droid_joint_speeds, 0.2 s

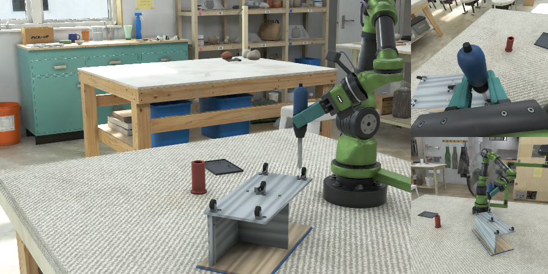R joints 3 -9 57 127 -79 96 -88, 267 101 269, 56 -64 -53, -75 -66 0, 32. Camera 1087 1149 540, -46 -85 -23, -88 48 -2

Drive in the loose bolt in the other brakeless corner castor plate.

[-0.01, 0.14, 0.08, 0.13, -0.12, -0.05, 0.28, 0.76]
